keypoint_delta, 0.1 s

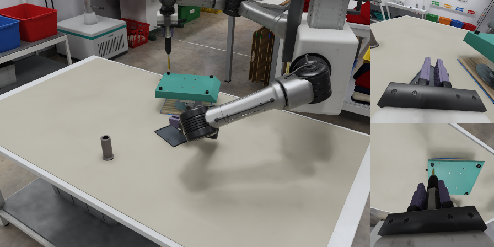R -86 558 1686, -1 99 11, 100 0 3, 28. L -54 815 1313, -88 6 47, 47 0 88, 12. Base. Camera 899, 0 53 85, 100 1 0

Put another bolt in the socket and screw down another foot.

R498499506528500501473500499 L499500500500500500500500500
